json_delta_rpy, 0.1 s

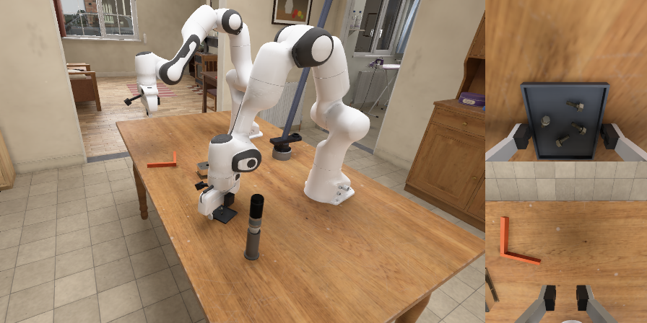R 600 -329 200, 0 0 -100, 0 -100 0, 24. L 511 297 15, 0 0 -100, -89 -46 0, 80. Camera 879 1028 630, -47 -76 -45, -87 50 6

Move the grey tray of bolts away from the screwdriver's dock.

{"left": {"position": {"x": 0.2, "y": -0.5, "z": 0.0}, "grip": 0.50}}
